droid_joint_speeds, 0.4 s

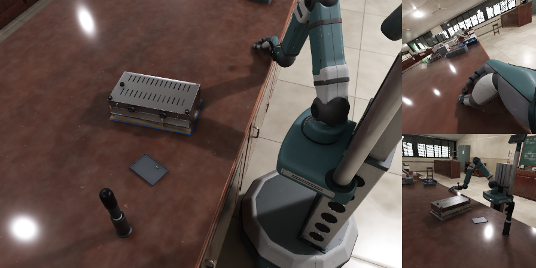R joints 46 35 128 -53 74, 491 -395 11, 89 -10 -44, -11 -99 0, 19, tips 15 23 124, 16 70 125, 7 43 74. Torso joints 439. Base. Camera 13 847 944, 34 -53 -78, -84 -53 -1

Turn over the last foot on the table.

[0.00, 0.00, 0.00, 0.00, 0.00, 0.89, 0.007, 0.014, 0.001, 0.001, -0.020, 0.000, 0.000, 0.000, 0.000, 0.000, 0.000, 0.000, 0.000]
